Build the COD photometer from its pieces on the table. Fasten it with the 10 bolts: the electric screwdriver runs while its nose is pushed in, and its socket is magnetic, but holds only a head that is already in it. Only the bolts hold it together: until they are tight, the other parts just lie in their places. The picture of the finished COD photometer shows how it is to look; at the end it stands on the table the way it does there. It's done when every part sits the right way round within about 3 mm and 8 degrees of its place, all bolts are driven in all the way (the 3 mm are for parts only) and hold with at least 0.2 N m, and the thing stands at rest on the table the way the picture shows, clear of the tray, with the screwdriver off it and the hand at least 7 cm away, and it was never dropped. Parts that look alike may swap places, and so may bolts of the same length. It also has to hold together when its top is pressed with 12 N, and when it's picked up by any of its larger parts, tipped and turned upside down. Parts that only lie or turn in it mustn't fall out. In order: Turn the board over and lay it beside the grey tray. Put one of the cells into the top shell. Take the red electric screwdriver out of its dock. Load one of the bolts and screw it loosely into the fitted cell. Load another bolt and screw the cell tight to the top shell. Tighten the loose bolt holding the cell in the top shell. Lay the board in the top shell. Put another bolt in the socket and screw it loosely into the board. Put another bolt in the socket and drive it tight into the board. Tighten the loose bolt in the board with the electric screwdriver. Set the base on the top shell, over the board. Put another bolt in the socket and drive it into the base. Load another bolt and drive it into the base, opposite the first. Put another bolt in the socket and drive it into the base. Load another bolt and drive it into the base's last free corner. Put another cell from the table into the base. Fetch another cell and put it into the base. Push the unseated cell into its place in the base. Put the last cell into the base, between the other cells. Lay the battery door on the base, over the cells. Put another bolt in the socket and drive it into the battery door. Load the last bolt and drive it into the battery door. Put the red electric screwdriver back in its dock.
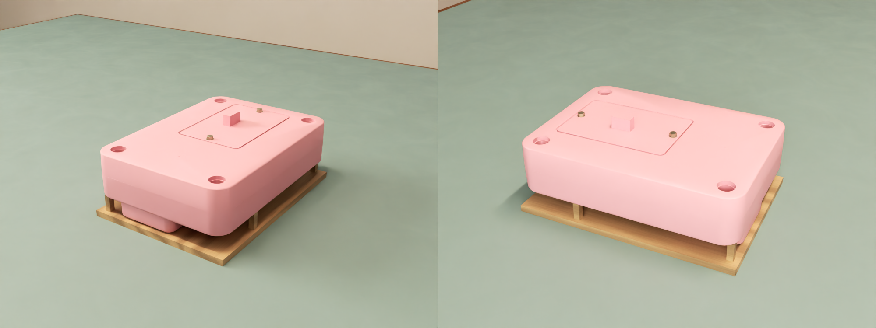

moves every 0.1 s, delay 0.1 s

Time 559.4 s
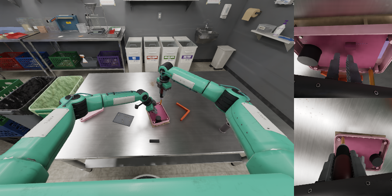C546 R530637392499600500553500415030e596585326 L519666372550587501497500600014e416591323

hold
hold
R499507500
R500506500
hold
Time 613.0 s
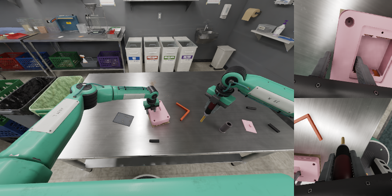C546 R588614337499600499553500415030e655570273 L508667370500600500596500529050e430579329

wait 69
L499500499500500500470
hold
hold
hold
hold
hold
hold
hold
hold
hold
hold
hold
hold
hold
hold
hold
hold
hold
hold
hold
hold
hold
hold
hold
hold
hold
hold
hold
hold
hold
hold
hold
hold
hold
hold
hold
hold
hold
hold
hold
hold
hold
hold
hold
hold
hold
hold
hold
hold
hold
hold
hold
L499499499
L499496499
L500494499
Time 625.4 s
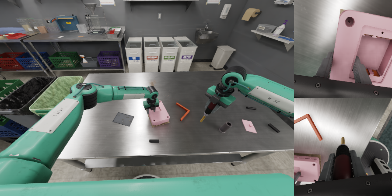C546 R588614337499600499553500415030e655570272 L508667370500600500596500528040e430579329

L499490499
L499489499e501493501
hold
hold
hold
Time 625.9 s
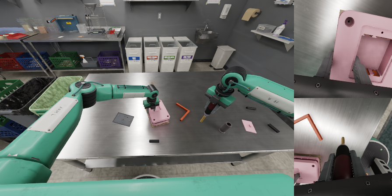C546 R588615337499600499553500415030e655570272 L508664370500600500596500529039e430578329

hold
hold
hold
hold
L499498499
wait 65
L499499499501499499500
L499499500503499499500
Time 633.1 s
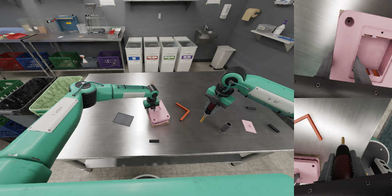C546 R588615337499600499553500415030e655570272 L508664370500600500596500529039e430577329

L499501500503499499500
L499502500502500499500
L499503500
L500503499501500499500
L500502498
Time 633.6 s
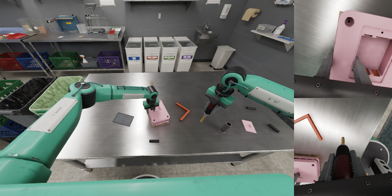C546 R588615337499600499553500415030e655570272 L508666371501600503596498529039e429578329

L498500498
L498499497
L498499496
hold
L499500497499500501500
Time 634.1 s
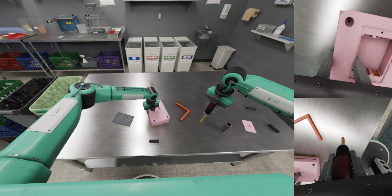C546 R588615337499600499553500415030e655570272 L507667370501600504595498530039e428579329

L499501497498501502500
L500501497498501502500
hold
L500500498499500500514
L500501498499500500511
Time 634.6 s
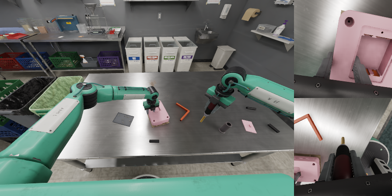C546 R588615337499600499553500415030e655570272 L507667370498600502595501530041e431579329

hold
hold
hold
hold
hold
hold
hold
hold
L499499499
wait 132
R497498500 L499497499
R488498504 L498486499
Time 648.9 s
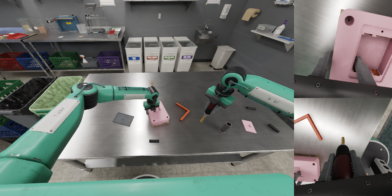C546 R588615337499600499553500415030e654570273 L507667370498600501595501530050e431579329

R478497508 L497476499500498500503
R465497512 L491474499500491500503e490484502
R456497515 L485480499500483499491
R453497516e472509544 L478488499500473499500
R452496517 L473495499500466499488
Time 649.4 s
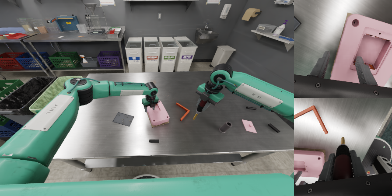C546 R573614343499600499553500415030e644575290 L503657370499600501589501546044e423572329

R452496517 L471498498501464500500
R452496517 L472499498500464500496e479499496
R453496517 L475499498500463500500
R455497516e464500534 L476500498500463500497
R454497516e465490532 L477501497500463500500
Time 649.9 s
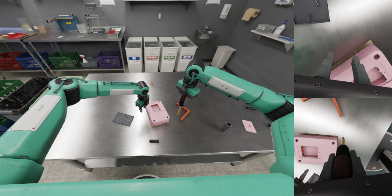C546 R549613352499600499553499415030e626577310 L490657369499600501542500591034e412572327

R454497516 L478501498501464499496
R454497516 L479502498501464499500
R453499515 L480504497500463500497e486503495
R454497515e458496523 L481503498500463500500
R458496515 L482502498500464500496
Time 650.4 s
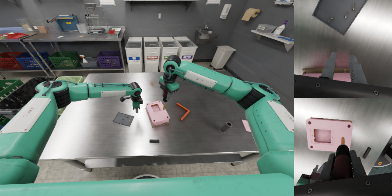C546 R525612361500600499553499415030e606574324 L480658369499600501476499597027e403572324

R467496513 L481502498500464500500
R477499508 L482502498500463499497
R490499504 L484502498501463499500
L485503497500463500496e490503496
R501498499 L486502497500463500500
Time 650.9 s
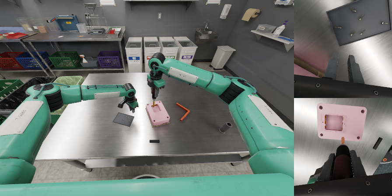C546 R512613367499600499553500415030e596574328 L471661368500600501421499561016e396575320

L487501498500464500497
L487502499500464500500
L487504498500463500497e494504496
L488504499500463500500
L489503499501463500500
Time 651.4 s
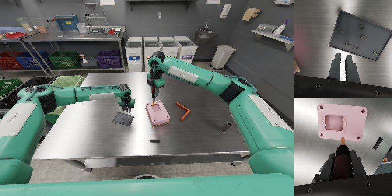C546 R512611367499600499553500415030e596573329 L463661368499600500400499499010e391575318

L489503499500464500500
L490502499500464500500e495504496
L491502499500463500500
L492502498501463500500
L492503498501463500500e496505496
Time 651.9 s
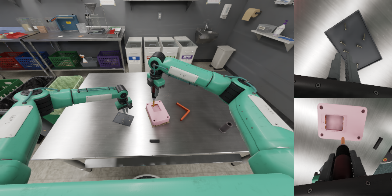C546 R512612367499600499553500415030e596573329 L458663368499600500422499437010e387578315

L493503498500464499500
L494502498500464499500
L495502498500464500500e499505498
L497502500500463500500
L498503500500464500500
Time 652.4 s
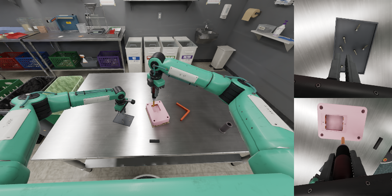C546 R512612367499600499553500415030e596574328 L455666368499600500477500403010e385581313

L498506499500467500500
L498508499500472500500e503507500
L499514499500483500500
L500516499
L500512498
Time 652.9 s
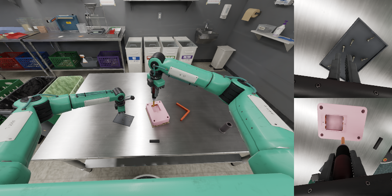C546 R512612367499600499553500415030e596574329 L454671368500600499524499403010e386585312

hold
hold
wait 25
L500499499
L501502499
L502507499501501500500
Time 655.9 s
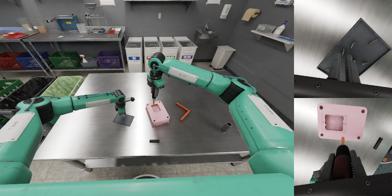C546 R512612367499600499553500415030e596574328 L454673368500600499524500403010e386586312

L502510499501503500500
L501510500
L500506500500502500500
hold
hold
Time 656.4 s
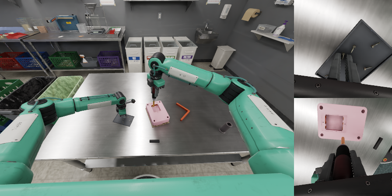C546 R512612367499600499553500415030e596574329 L454677368500600500520500402010e387588312

L500501499500500501490
hold
L500501499500500500500
hold
hold
